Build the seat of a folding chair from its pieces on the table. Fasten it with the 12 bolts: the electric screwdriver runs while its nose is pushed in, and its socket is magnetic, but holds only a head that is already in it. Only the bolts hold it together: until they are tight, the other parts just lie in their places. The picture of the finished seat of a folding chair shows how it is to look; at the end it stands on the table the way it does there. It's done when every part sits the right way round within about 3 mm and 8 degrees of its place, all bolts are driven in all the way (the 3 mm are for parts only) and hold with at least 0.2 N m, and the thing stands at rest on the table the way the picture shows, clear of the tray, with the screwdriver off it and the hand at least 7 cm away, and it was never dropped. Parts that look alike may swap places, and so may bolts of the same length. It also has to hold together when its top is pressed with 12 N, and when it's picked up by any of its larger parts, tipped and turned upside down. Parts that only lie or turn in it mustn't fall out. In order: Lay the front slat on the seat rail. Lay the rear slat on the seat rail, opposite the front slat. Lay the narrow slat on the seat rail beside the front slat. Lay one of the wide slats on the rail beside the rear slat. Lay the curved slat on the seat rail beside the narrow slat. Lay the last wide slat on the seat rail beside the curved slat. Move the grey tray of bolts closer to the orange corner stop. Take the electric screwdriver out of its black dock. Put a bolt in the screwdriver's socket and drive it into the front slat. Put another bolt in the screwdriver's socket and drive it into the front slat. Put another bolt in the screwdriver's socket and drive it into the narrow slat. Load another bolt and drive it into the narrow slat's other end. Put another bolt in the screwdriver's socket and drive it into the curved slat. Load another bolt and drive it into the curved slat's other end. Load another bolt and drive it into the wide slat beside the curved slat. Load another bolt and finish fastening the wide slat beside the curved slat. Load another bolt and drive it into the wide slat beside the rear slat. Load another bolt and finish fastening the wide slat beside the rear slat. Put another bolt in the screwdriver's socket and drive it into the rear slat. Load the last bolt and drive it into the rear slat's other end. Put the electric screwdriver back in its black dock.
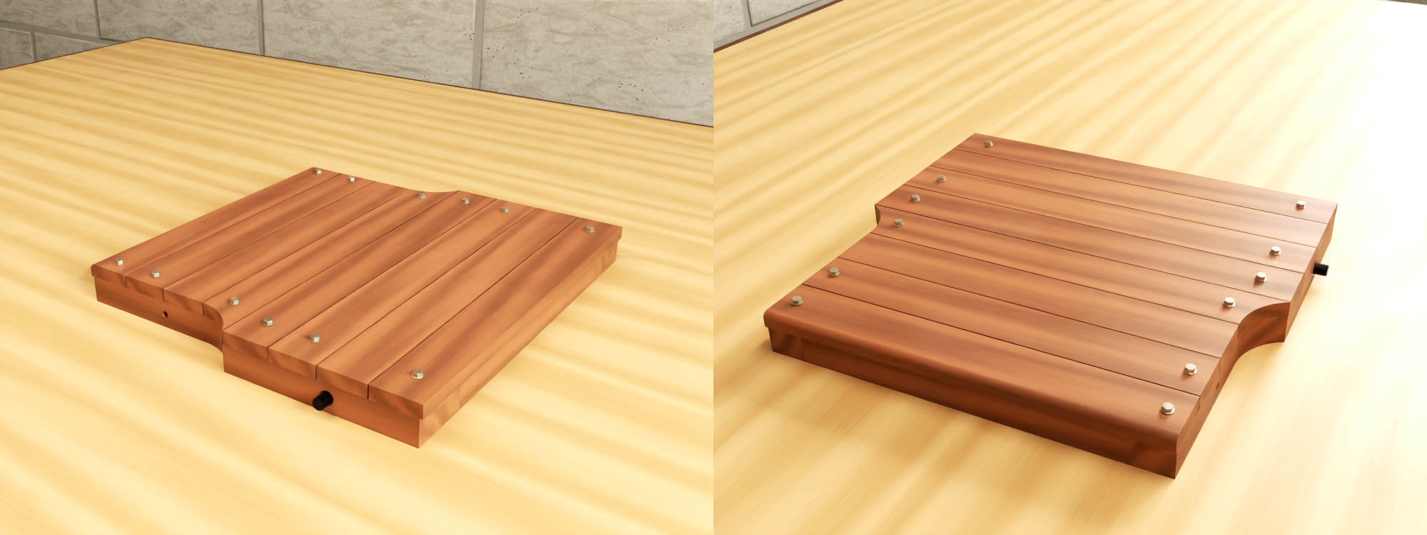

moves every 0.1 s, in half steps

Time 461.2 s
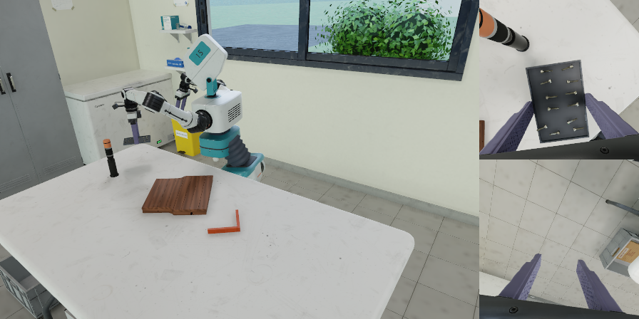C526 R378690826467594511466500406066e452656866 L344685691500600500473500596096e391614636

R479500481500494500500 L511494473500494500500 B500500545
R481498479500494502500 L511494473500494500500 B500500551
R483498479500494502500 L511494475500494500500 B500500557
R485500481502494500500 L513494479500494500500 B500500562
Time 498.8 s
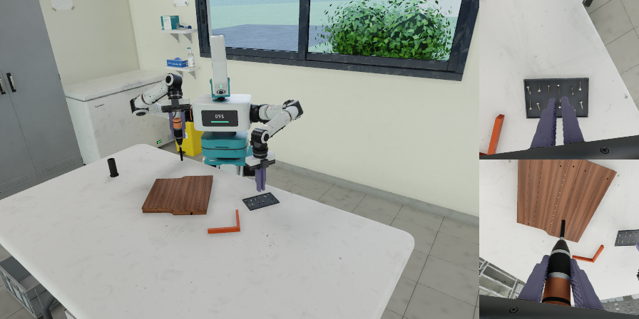C526 R422648603507584447599500514036e361629672 L512709585499600500587501549010e555634646

hold
hold
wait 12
L500504500
L500512502
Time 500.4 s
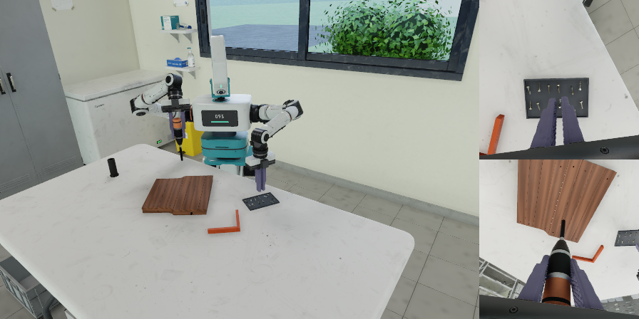C526 R422648603507584447599500514036e361629672 L512709585499600500587501549010e555634646

L500526506500502500500
L498540508
L498544508500502500500e498502500
L498536506
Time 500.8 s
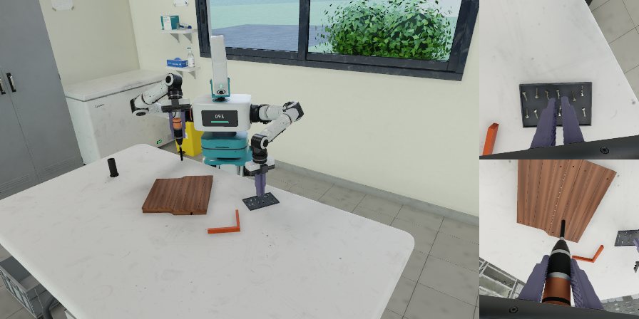C526 R422648603507584447599500514036e361629672 L511717586500600500588500548010e555636646

L498526504498502500500
L502522504
L504514502e502496502
L500508502
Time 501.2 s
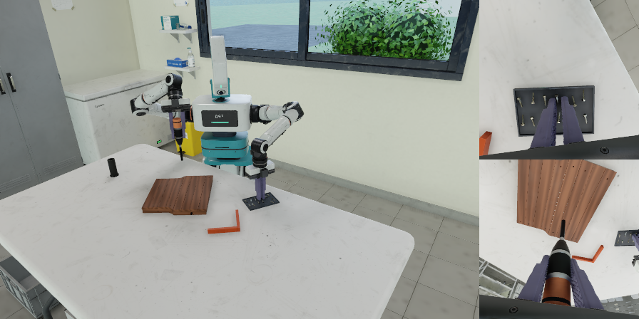C526 R422648603507584447599500514036e362629672 L512722587500600499588501548010e555636646

hold
L500502502
L502500500500500500496
hold
hold
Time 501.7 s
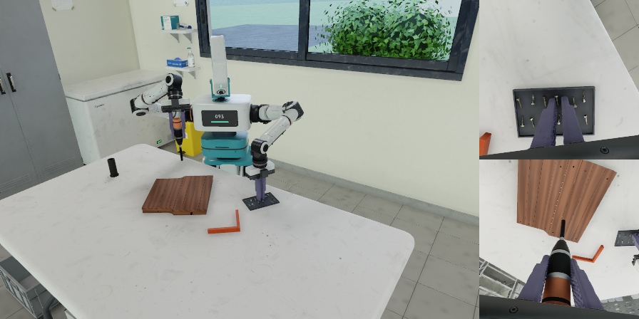C526 R422648603507584447599500514036e361629672 L512722587500600499588501548010e555636646

hold
hold
L500500500500500500497
hold
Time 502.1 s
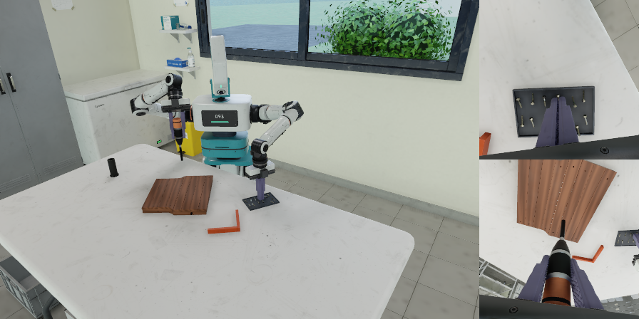C526 R422648603507584447599500514036e361629673 L512722587500600499588501548002e555636646

hold
hold
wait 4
L498494500
L498484498
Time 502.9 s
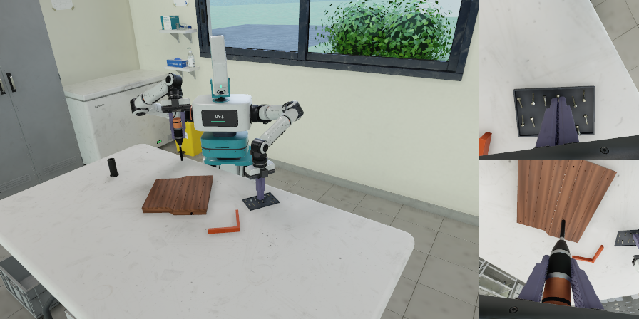C526 R422648603507584447599500514036e361629672 L511722587500600499588501548002e555636646

L498460496e500494502
L498440498
L500438500
L502448500e500486504
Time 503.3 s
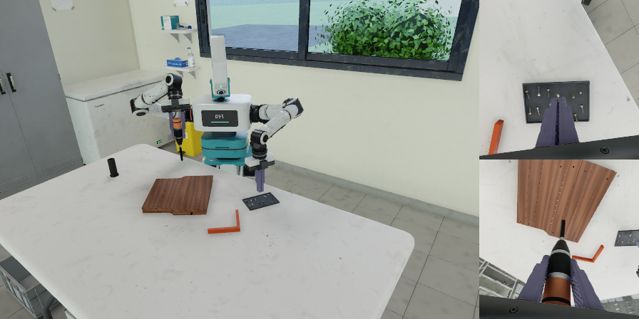C526 R422648603507584447599500514036e362629672 L511710587499600499588501548002e555632647

L502470500
hold
hold
hold
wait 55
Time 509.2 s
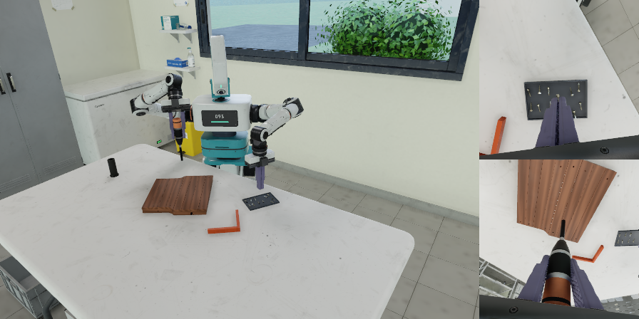C526 R422648603507584447599500514036e361629672 L511707587500600499588501548002e555632647

L502496502
L512488509
L527476519500498498500
L542464532500498496500e534472532
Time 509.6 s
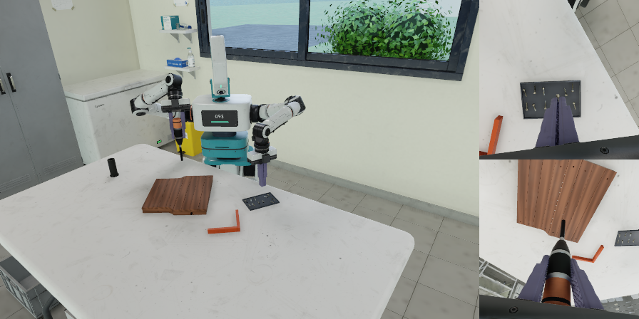C526 R422648603507584447599500514036e361629672 L515704589500600499588500548002e558630649

L554456547498498496500
L559454561e557464559
L560458573502498498500
L554462581e558476569
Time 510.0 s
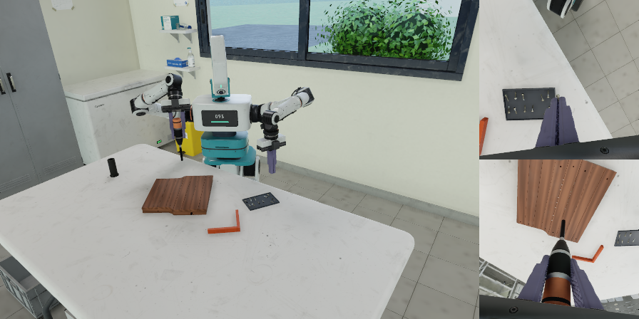C526 R422648603508584447599500514036e361629672 L528694603502600498587500549002e570623662

L546472585
L534482582504502502500e549494565
L524490571
L515494557504502502500
